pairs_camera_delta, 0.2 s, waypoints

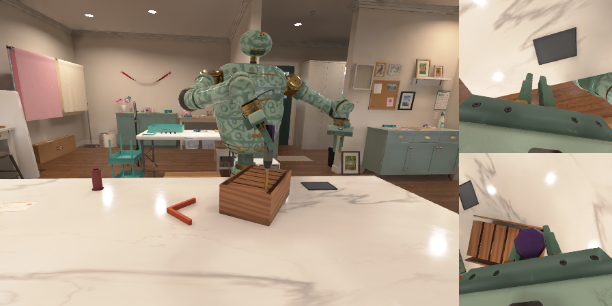R 134 -26 758, 47 87 16, -7 22 -97, 30. L 532 -16 1142, -3 97 23, -93 -11 36, 13. Base. Camera 417, 2 -97 -23

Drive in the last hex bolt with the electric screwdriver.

R: position x=+0 y=+1 z=+1 grip=-30 | L: position x=+0 y=+0 z=+0 | base forward=+0 left=+0 turn_left=+0.0
